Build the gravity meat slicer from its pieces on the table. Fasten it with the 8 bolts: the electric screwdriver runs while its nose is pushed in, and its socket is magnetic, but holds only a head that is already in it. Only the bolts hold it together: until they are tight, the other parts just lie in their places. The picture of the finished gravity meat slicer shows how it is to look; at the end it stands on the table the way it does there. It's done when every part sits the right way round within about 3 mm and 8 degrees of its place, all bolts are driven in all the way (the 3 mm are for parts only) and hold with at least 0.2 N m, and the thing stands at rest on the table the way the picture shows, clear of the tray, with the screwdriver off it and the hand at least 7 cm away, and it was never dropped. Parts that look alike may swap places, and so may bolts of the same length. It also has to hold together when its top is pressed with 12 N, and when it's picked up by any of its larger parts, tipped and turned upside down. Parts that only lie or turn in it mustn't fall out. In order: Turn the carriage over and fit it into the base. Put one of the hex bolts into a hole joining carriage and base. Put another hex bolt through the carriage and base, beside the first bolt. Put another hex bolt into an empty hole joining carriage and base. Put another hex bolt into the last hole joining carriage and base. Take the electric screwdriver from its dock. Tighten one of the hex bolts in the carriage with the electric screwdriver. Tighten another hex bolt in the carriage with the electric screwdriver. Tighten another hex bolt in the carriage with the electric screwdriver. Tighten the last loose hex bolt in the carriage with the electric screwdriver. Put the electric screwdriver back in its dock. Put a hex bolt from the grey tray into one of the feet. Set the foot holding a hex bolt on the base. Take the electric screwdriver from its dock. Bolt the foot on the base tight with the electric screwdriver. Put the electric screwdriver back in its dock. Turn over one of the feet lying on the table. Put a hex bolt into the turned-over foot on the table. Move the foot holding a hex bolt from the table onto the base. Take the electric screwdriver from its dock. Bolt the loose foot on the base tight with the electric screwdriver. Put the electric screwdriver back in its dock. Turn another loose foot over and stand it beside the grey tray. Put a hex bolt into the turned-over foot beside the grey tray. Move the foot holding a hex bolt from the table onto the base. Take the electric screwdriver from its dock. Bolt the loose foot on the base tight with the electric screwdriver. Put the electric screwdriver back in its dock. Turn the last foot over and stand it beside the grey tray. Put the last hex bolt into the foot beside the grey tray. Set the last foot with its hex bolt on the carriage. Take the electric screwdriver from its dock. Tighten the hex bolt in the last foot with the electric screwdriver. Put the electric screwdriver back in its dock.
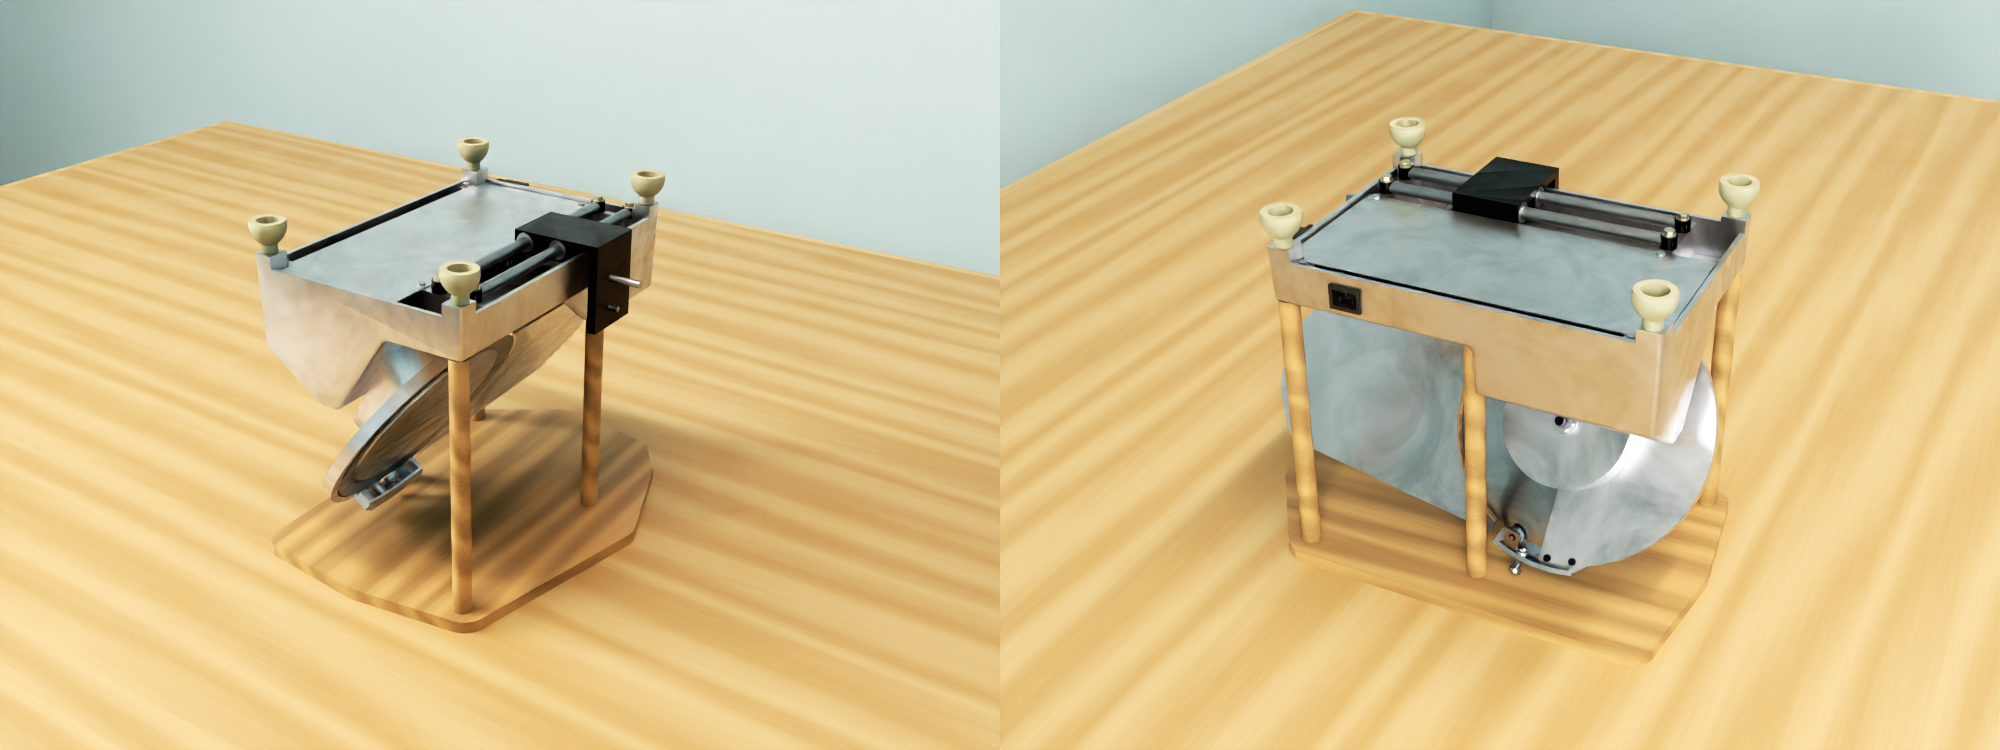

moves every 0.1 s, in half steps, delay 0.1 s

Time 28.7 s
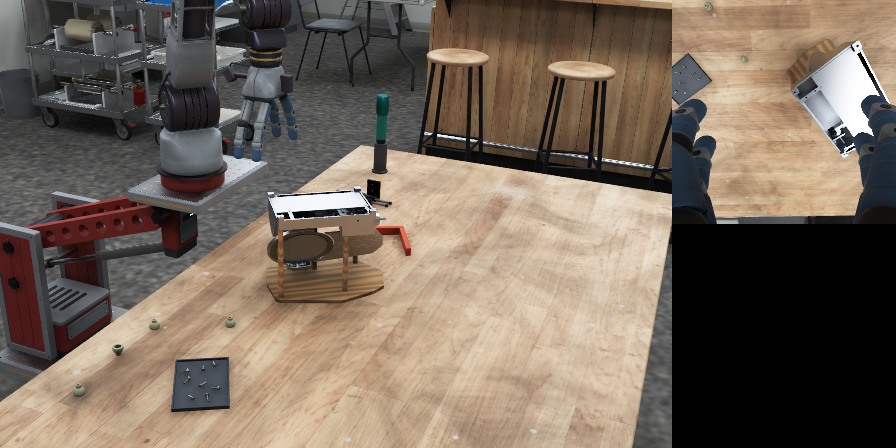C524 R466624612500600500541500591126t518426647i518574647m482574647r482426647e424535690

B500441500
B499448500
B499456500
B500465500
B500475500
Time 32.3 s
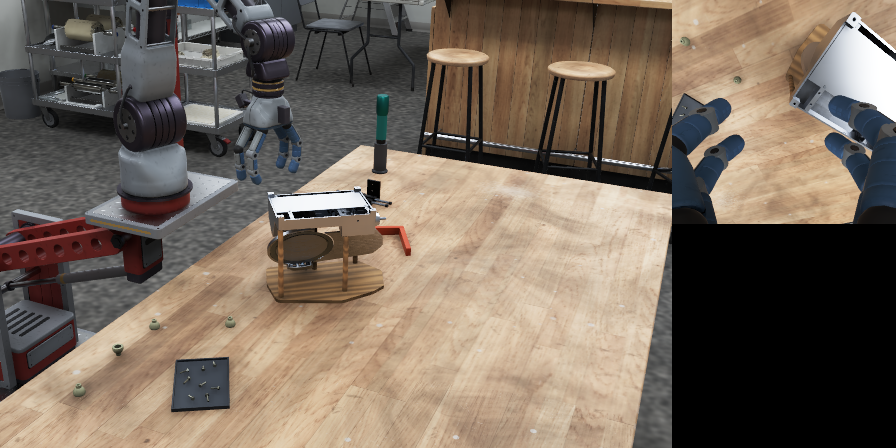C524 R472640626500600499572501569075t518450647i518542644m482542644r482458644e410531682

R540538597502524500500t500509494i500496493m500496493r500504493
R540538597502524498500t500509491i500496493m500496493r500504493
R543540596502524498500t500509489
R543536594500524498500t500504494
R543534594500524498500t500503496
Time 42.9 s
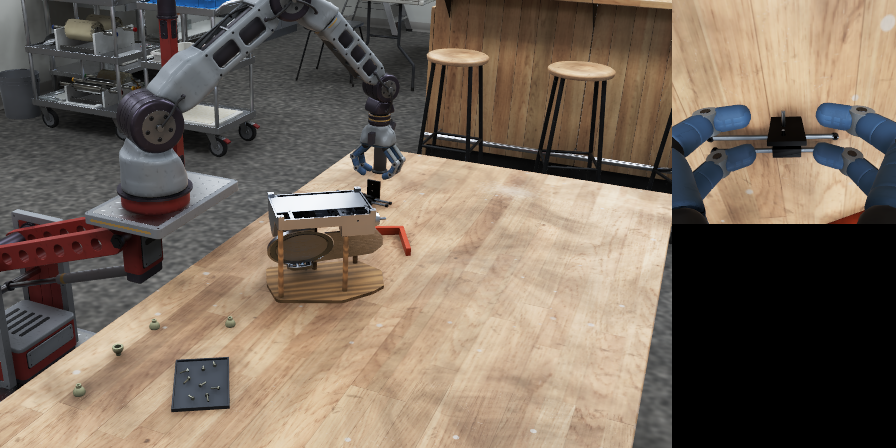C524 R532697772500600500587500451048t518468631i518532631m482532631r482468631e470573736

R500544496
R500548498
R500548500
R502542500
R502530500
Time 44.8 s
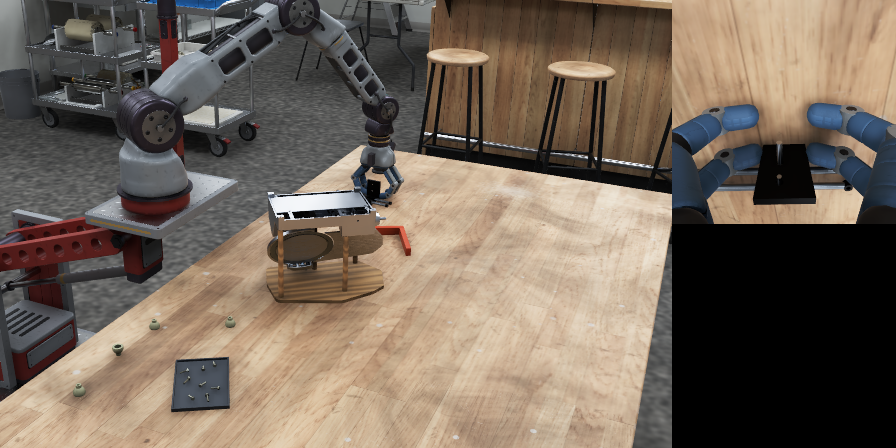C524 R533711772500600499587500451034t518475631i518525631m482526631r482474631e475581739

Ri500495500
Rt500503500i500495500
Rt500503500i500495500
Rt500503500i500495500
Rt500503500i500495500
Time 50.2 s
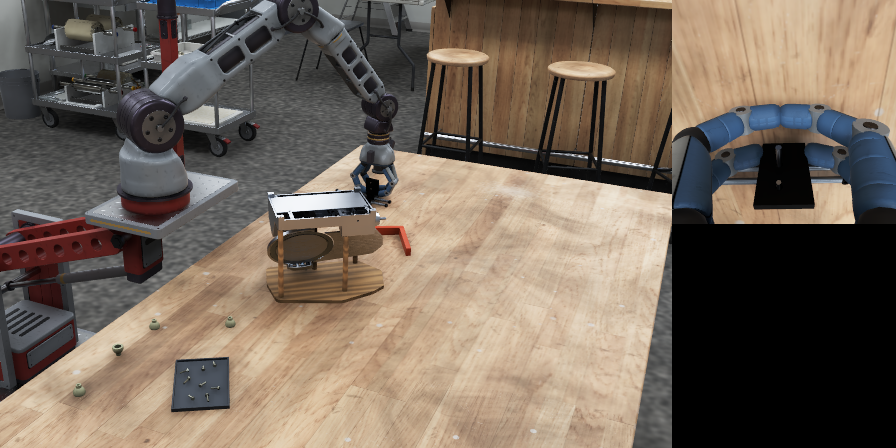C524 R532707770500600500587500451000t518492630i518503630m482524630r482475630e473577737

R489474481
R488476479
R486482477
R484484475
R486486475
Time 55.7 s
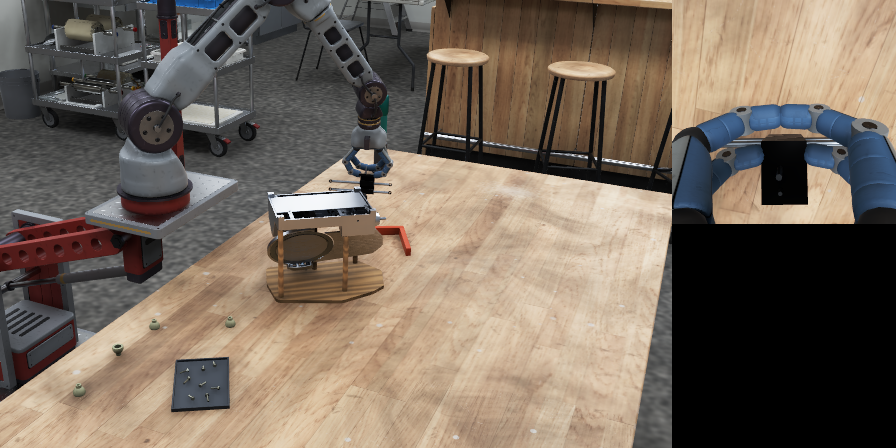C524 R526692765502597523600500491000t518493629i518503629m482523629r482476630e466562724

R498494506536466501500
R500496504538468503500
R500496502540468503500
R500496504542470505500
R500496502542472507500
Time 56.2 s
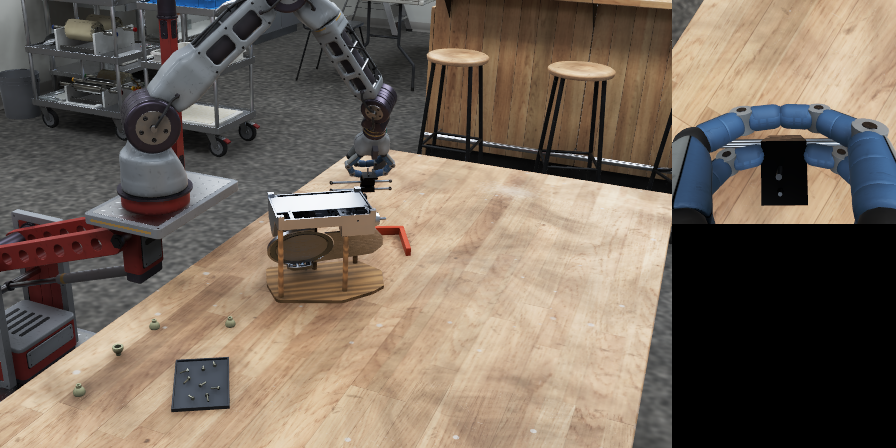C524 R525691767491587549599500517000t518493629i518503629m482523629r482476630e471564718

R500498502541472511500
R500498502541474513500
R500500504541476515500
R500500504541476515500
R502502504541478517500
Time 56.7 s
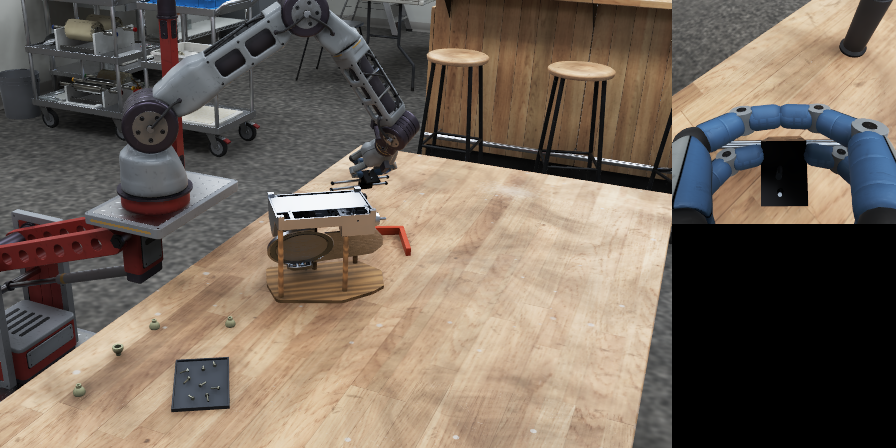C524 R524690769470563572592500539000t518493629i518503629m482523629r482476630e482576712

R502502504539478519500
R502502504538480521500
R502500504534482521500
R500500504529484516500
R500500504519488512500
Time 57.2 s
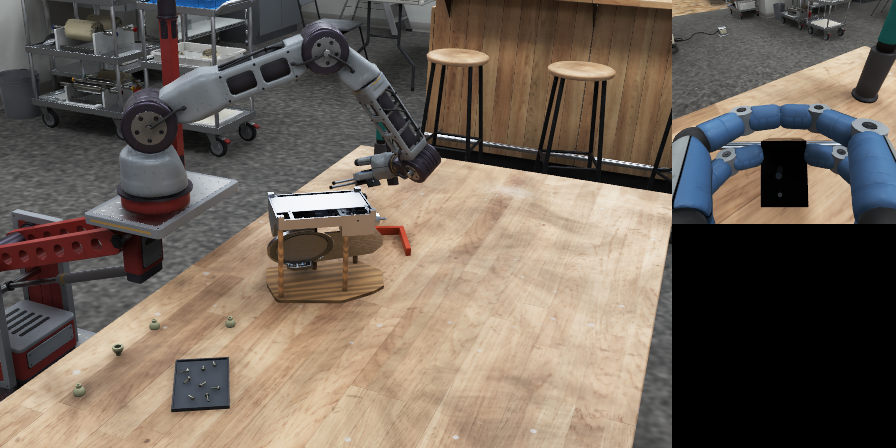C524 R524689770447529579583500556000t518493629i518503629m482523629r482476630e495600710

R500500502513494509500
hold
hold
R500500502500500500500
hold
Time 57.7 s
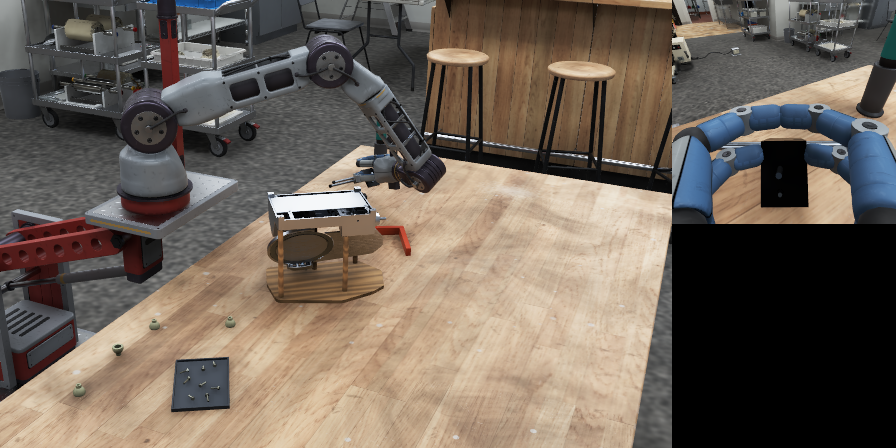C524 R524689770443522579581500558000t518493629i518503629m482523629r482476630e497604710

hold
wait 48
R500506498504500502500
R500516498506500504500
R500528496509500507500
R500530498513500509500
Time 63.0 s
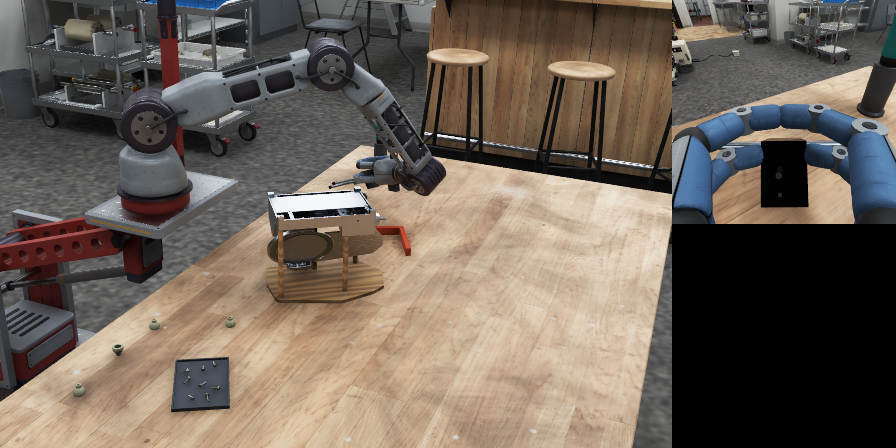C524 R524690770443520580581500558000t518493629i518503629m482523629r482476630e498607710

R500528498511500509500
R500518498508500505500
R500508498504500502500
hold
hold
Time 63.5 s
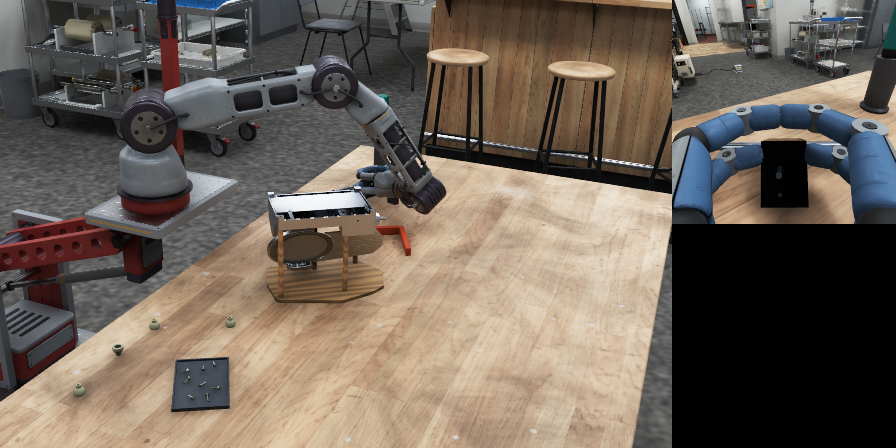C524 R524696769442511581581500558000t518493629i518503629m482523629r482476630e500617709

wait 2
R500500500
R500502500
R500504500
R500506500
R500506500
R502506502
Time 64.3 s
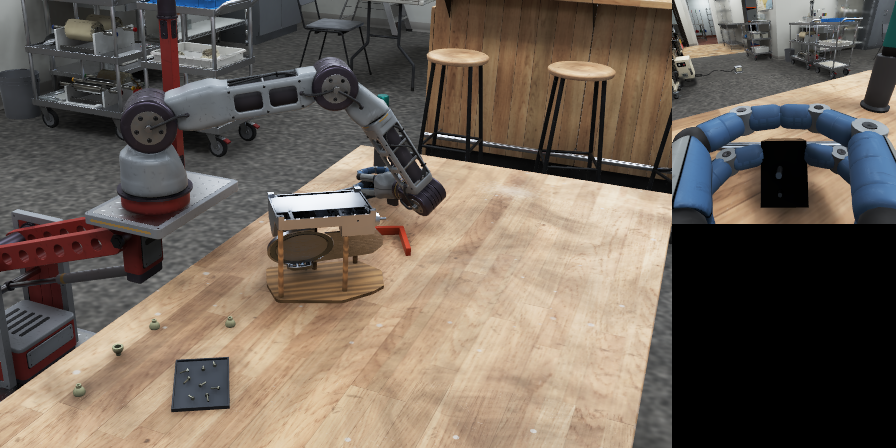C524 R524696770442510581581500558000t518493629i518503629m482523629r482476630e500617709

R502506502
R500506500
R498506500
R500506500
R500504500
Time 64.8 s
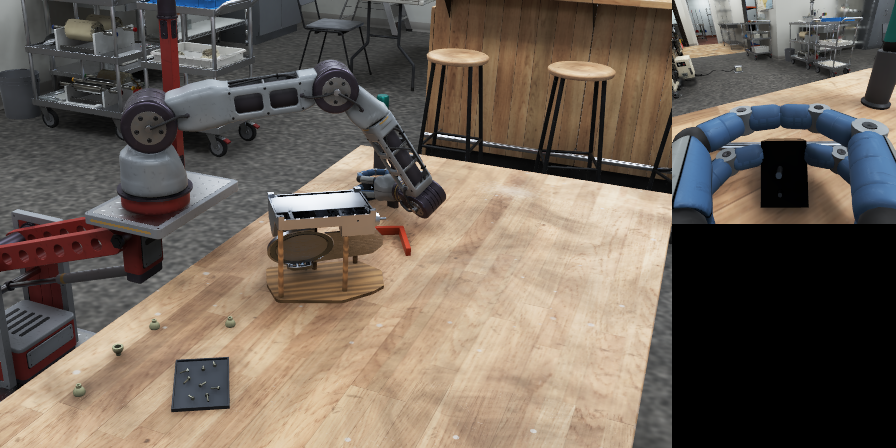C524 R524698770442510581581500558000t518493629i518503629m482523629r482476630e500619710

R500504500
R500500500
hold
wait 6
Rt500506495i500489491m500484493r500516493
Rt500490501i500510500m500497499r500504499
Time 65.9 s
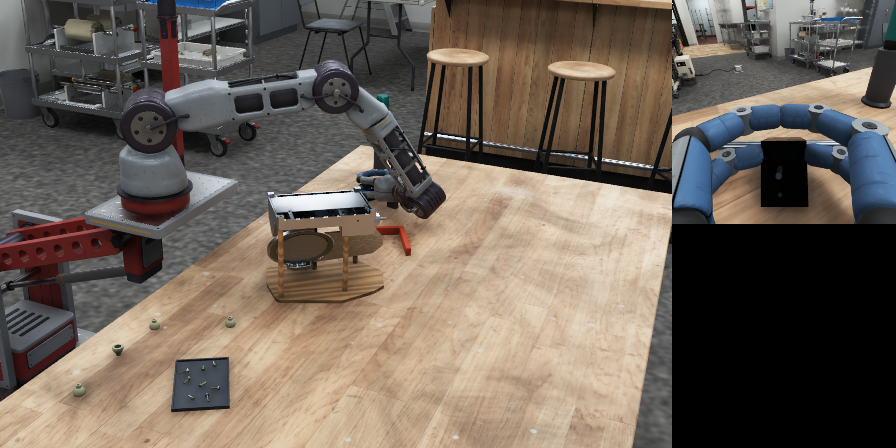C524 R524698770442510581581500558000t518493629i518503629m482523629r482476630e500619710

Rt500477503i500525503m500508503r500493502
Rt500478504m500510502r500491502
Rt500482503i500523503m500510503r500491503
Rm500506501r500495501
Rt500497499m500502500
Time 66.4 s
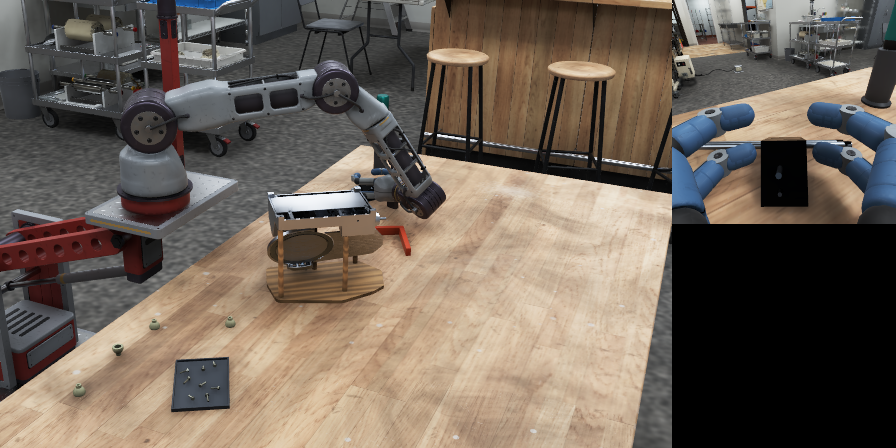C524 R524698770442510581581500558044t518469633i518528632m482533632r482467632e500619710

Rm500499500r500500499
Rr500501500
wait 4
R500500500498500498500
R498498502492500495500
R496494506485500489500
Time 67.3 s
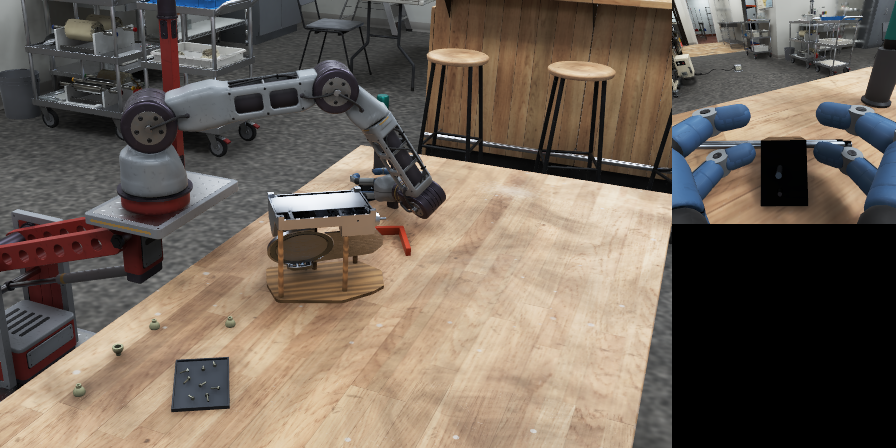C524 R524698770442512581581500558049t518467632i518532632m482533632r482467632e500619710

R493490509475500482500
R491488513464500475500
R489486515454500468500
R487486517451500466500
R489488515449500464500
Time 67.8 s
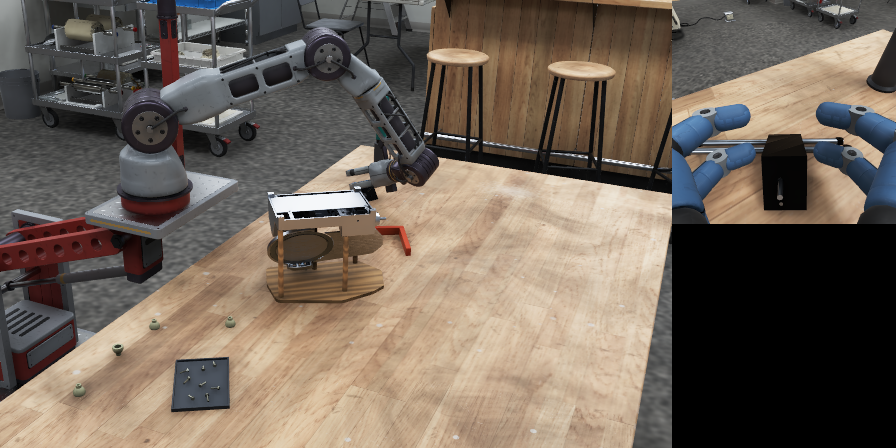C524 R521697773450549571582500558049t518467632i518532632m482533632r482467632e492595715

R491492515449498464500
R493494513449498464500
R493498511449500464500
R493500509449500464500
R495502508449500464500
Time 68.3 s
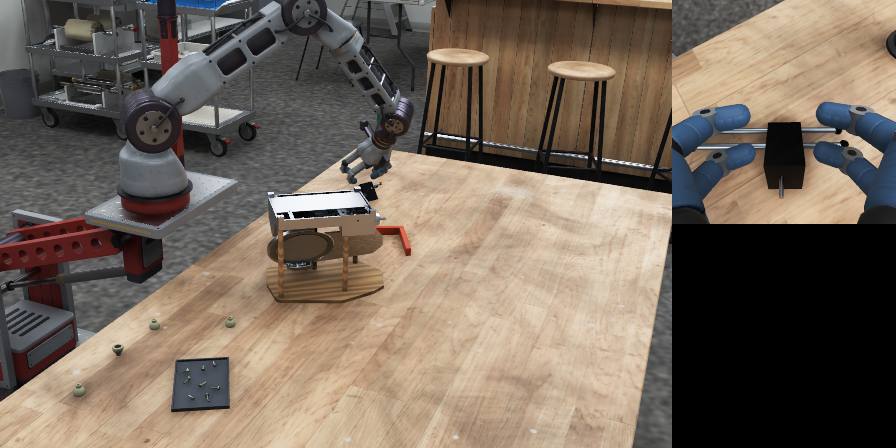C524 R520697775469584544581500558049t518467632i518532632m482533632r482467632e480577723

R496506506449500464500
R496508504447500464500
R498508502447500464500
R500510502449500464500
R500510500449500464500
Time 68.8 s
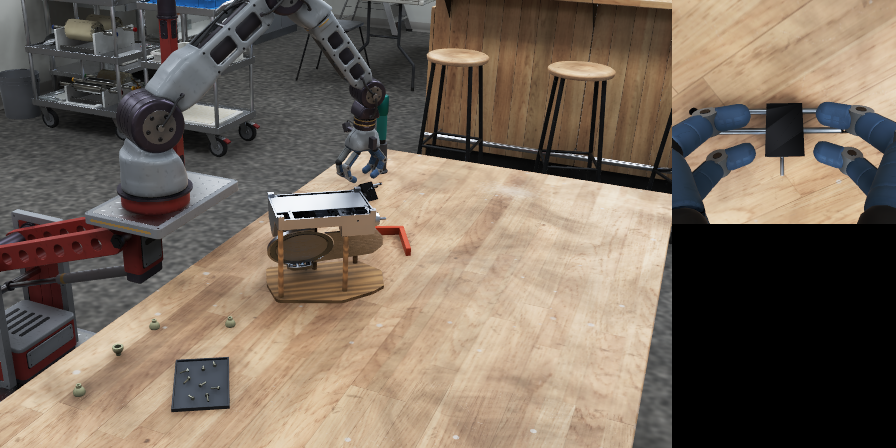C524 R520699775501600499581500558049t518467632i518532632m482533632r482467632e465568739

R500510500447500466500
R500510498447500464500
R502510496451500466500
R502508496456500468500
R502508496466502475500
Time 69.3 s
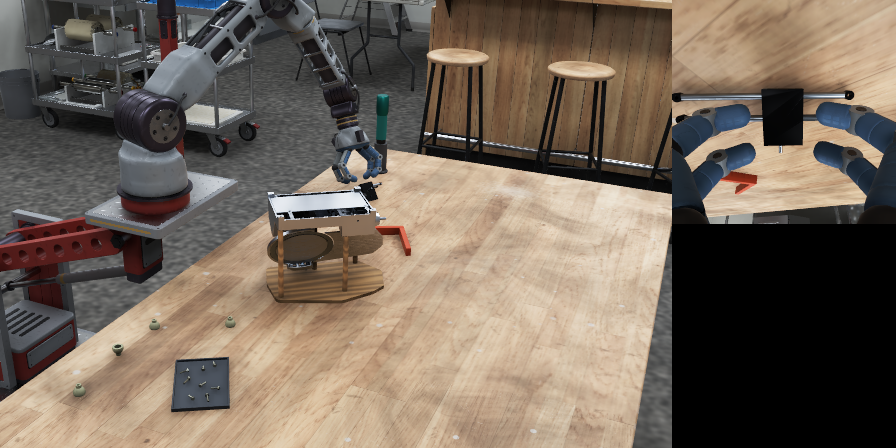C524 R521701773527589463581500559049t518467632i518532632m482533632r482467632e459573752

R500506498477502484500
R500504498487500491500
R500502498492500495500
hold
hold
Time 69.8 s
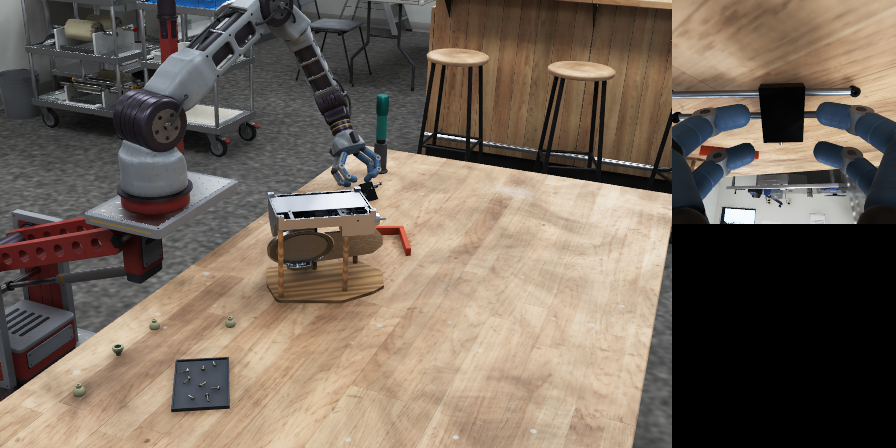C524 R522701773536579450581500558049t518467632i518532632m482533632r482467632e458580759

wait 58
R500502500
R502504496
R502508494
R505512490500502500500
R505514490
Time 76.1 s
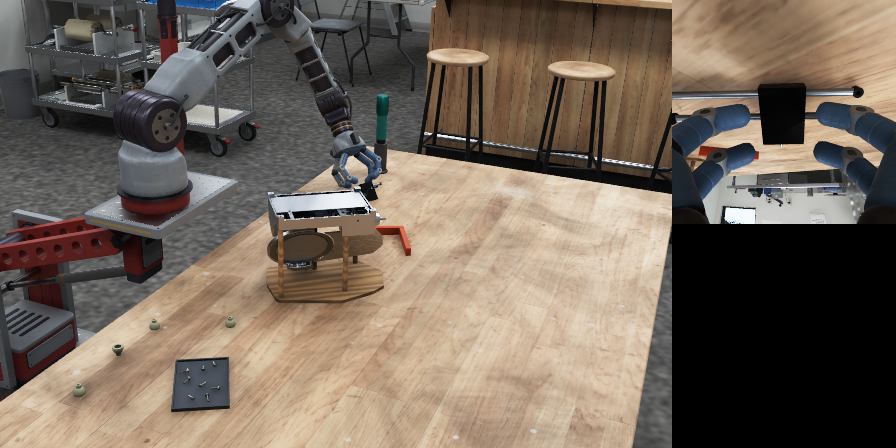C524 R522703772536579450582500558049t518467632i518532632m482533632r482467632e459581759

R507514491
R505512492
R504508494
R502504496
hold
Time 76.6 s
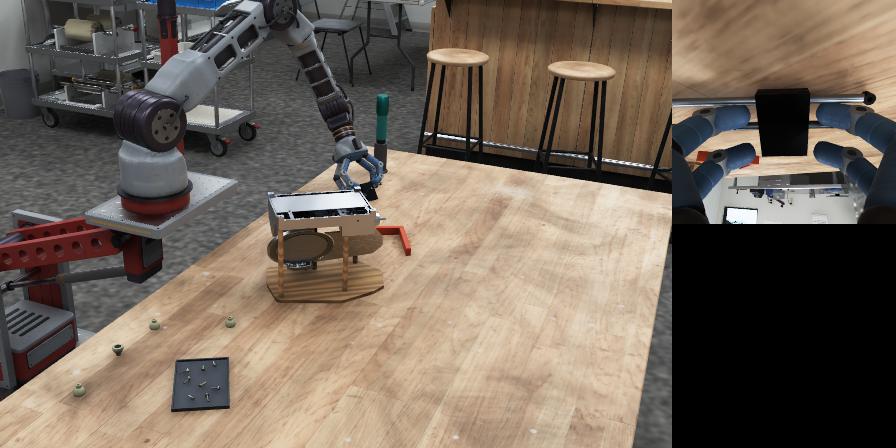C524 R524705770535579449582500557049t518467632i518532632m482533632r482467632e460582759

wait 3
Rt500502498i500499498m500498498r500502498
Rt500505498i500495498m500495498r500505498
Rt500508499i500492499m500492499r500508499
Rt500510500m500495500r500505500
Rt500507500i500495500m500495500r500505500
Rt500499500i500498500m500495500r500505500
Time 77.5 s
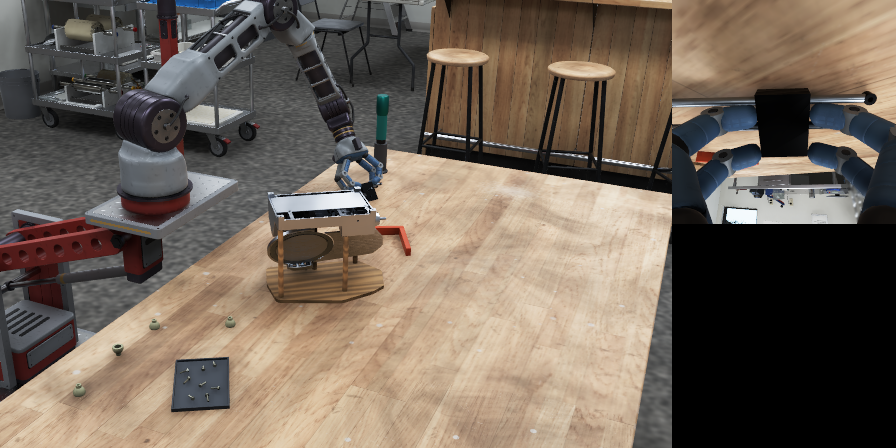C524 R524706770536579449582500557036t518474631i518526631m482527631r482473631e460582759

Rt500499499i500497499m500497499r500503499
Rt500503498i500492497m500493497r500507497
Rt500507497i500487495m500489495r500511495
Rt500508497i500487494m500487494r500513494
Rm500488495r500512495
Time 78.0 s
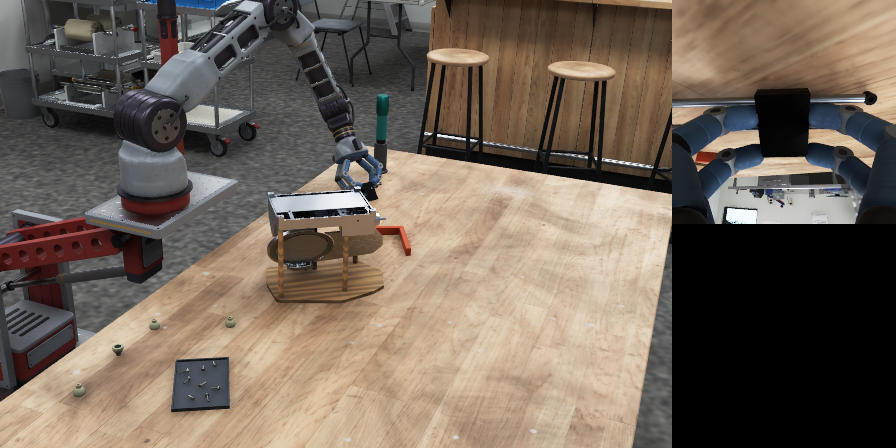C524 R524706770536579449582500557033t518475630i518524630m482524630r482475630e460582759

hold
R500498500
R500492500
R500484500
R500474502
R500468502
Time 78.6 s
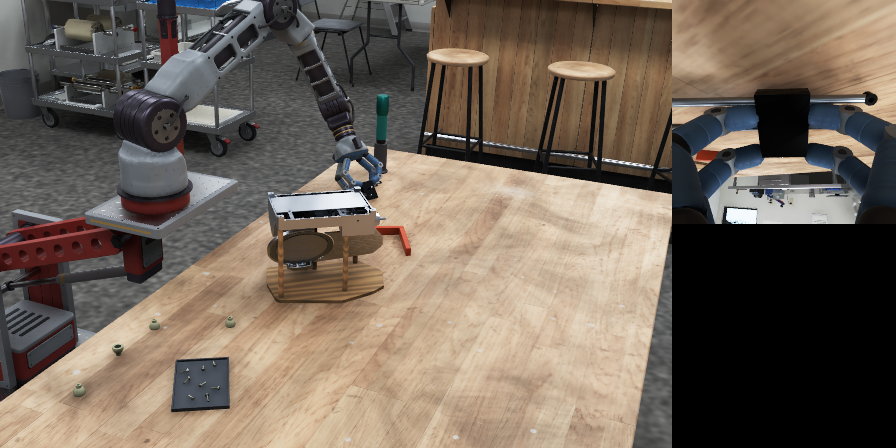C524 R524704770536579450582500557033t518475630i518524630m482524630r482475630e460580758

R498466500i500489496
R498470500
R500480500
R500490500
R500494500
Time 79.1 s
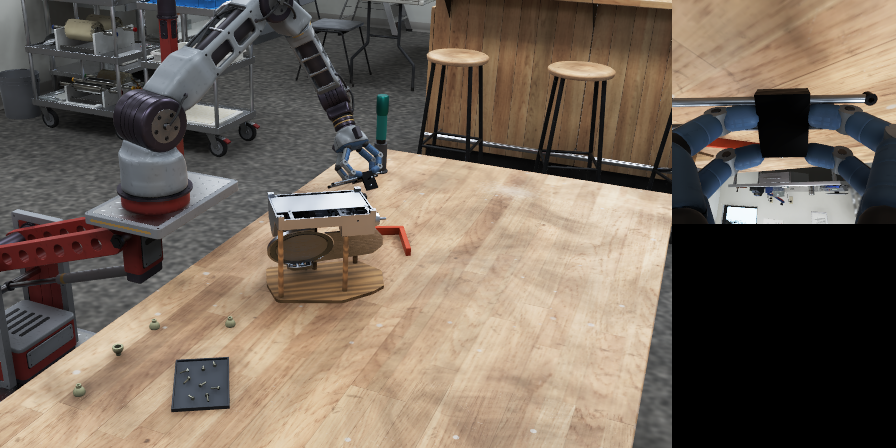C524 R524697770536579449582500557033t518475630i518524630m482524630r482475630e458576756

hold
hold
Rr500512495
hold
hold
hold
hold
hold
hold
hold
Rm500489496
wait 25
R502494496502500502500
R507488489
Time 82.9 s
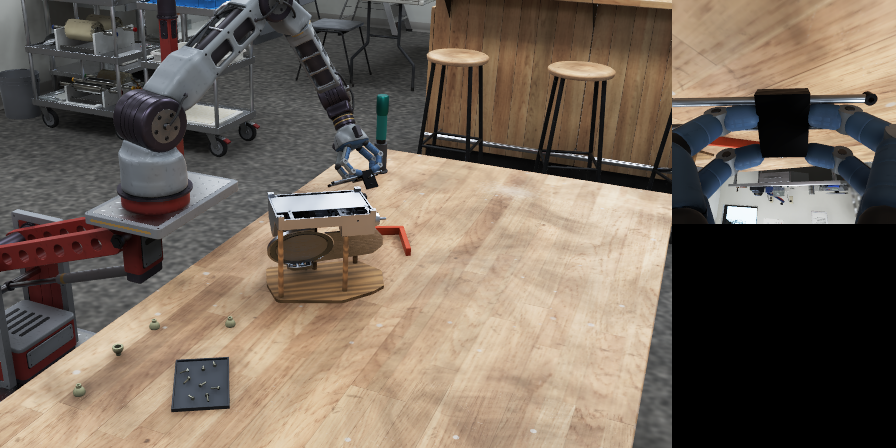C524 R524697770536579449582500557033t518475630i518524630m482524630r482475630e458576756

R514474477504502502500
R519464465504504502500
R526448450506506504500
R531438442508506507500
R533428434509506507500
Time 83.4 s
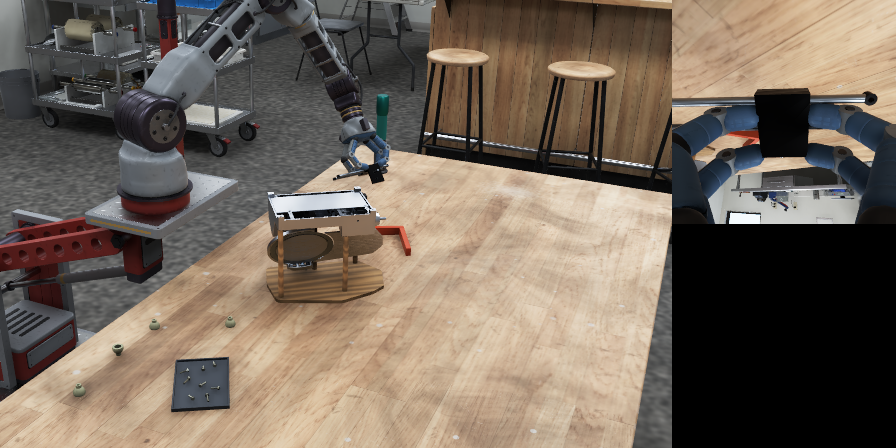C524 R529686760531582452584500555033t518475630i518524630m482524630r482475630e459568746

R533426432510506505500
R534426428508506505500
R536428429508506505500
R536430431508506507500
R536430431509508507500
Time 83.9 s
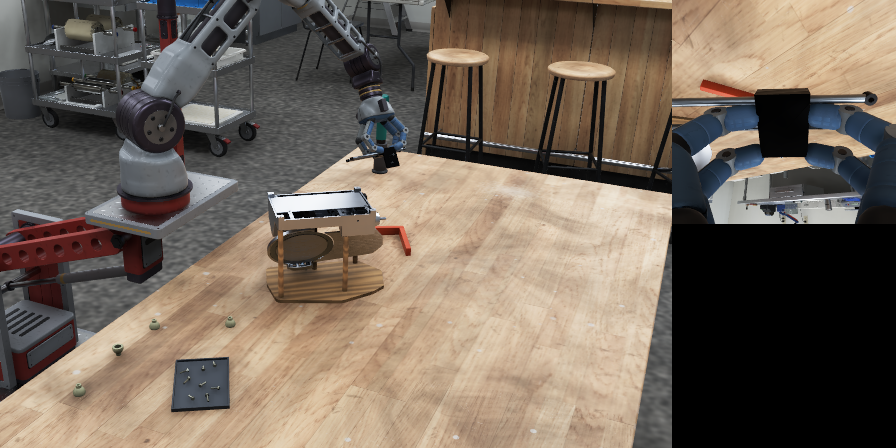C524 R537670744526587457586500551033t518475630i518524630m482524630r482475630e458559733

R536432431510508505500
R536432429510506505500
R532436426508506505500
R526442420508506505500
R519454415510506505500
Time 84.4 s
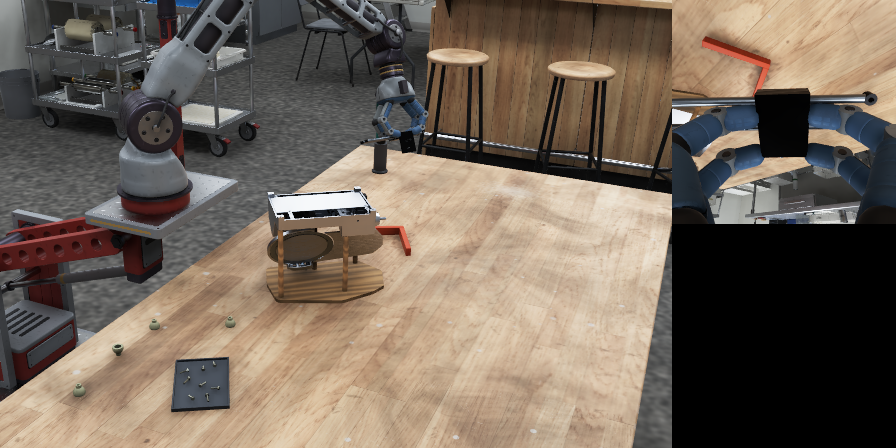C524 R546652724518591464589500545033t518475630i518524630m482524630r482475630e456551716

R511464409510506505500
R504478402510508505500t500507496
R496486395510508505500r500512494
R492496393510506505500
R490496393510506505500t500507497
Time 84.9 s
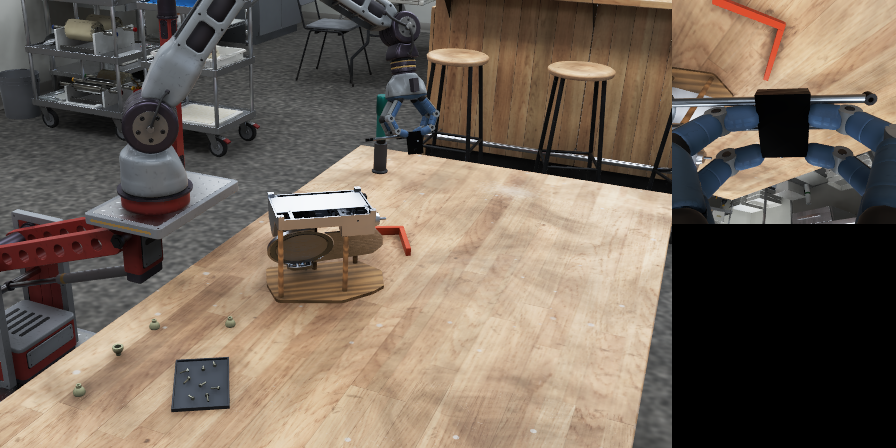C524 R546647699512595471592500540033t518476630i518524630m482524630r482476630e454547703

R488498393510506505500r500512495
R489498391508506505500
R486498393508506505500i500488495
R486498397510506505500
R476498400510506503500
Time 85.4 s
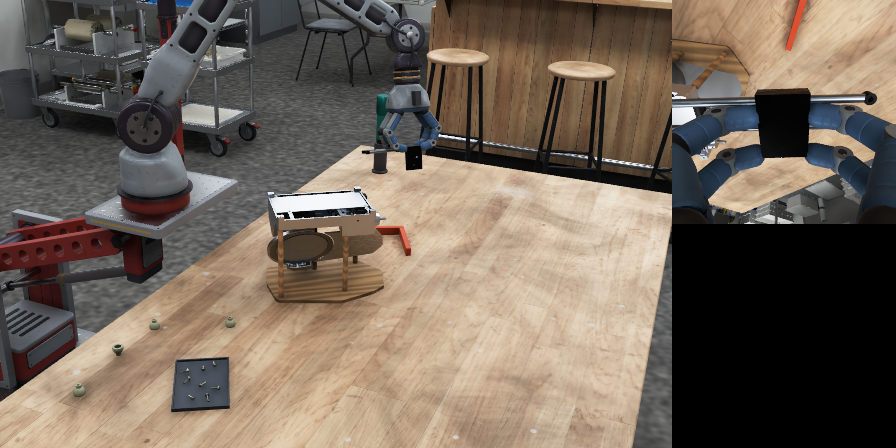C524 R543647672507597479594501535033t518476630i518524630m482524630r482476630e453546690

R468500403510508503500
R457504406510508503500
R449504410510506505500
R441504415510506505500
R436504419510506503500
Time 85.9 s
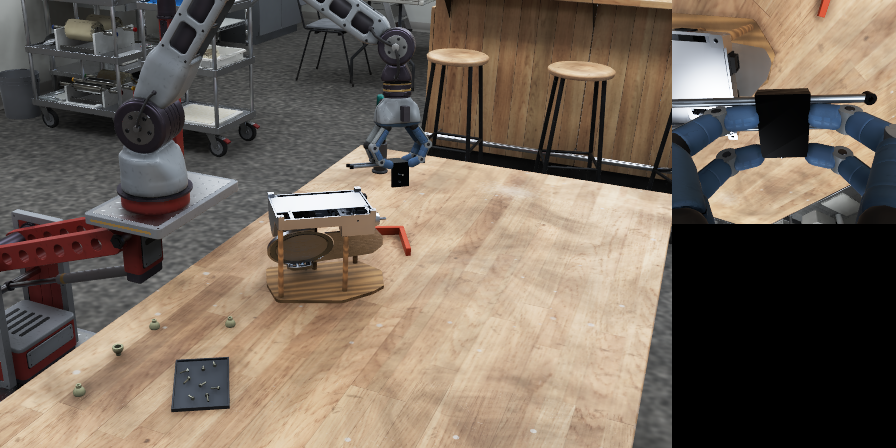C524 R534648651503599487595501531033t518476630i518524630m482524630r482476630e449545681

R436508419510506503500
R436508421510506505500
R438508423510508505500
R438506425510506503500
R445508433508506503500
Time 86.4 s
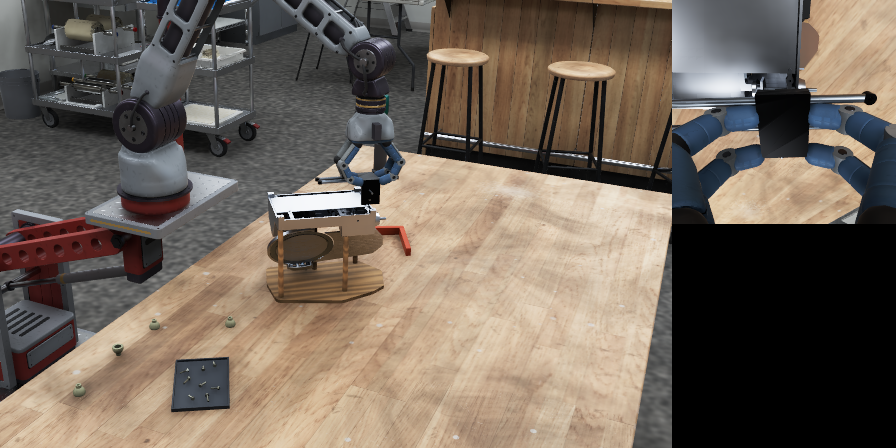C524 R516650629500600496597501525033t518476630i518524630m482524630r482476630e442543670

R452508444506504502500
R467506459504504502500
R478504470
R489502485502500500500
hold
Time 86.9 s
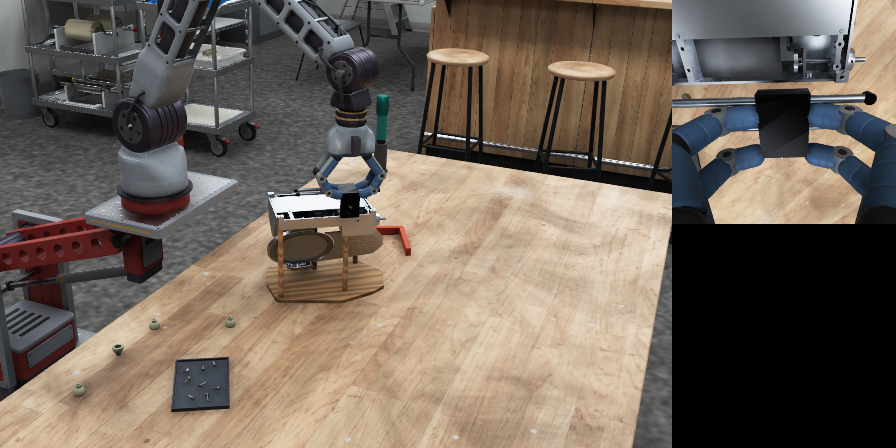C524 R508652620499600500598501522033t518476630i518524630m482524630r482476630e440543665

R500498500
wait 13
Rt500506498
hold
hold
Rr500511496
hold
hold
Rt500507497
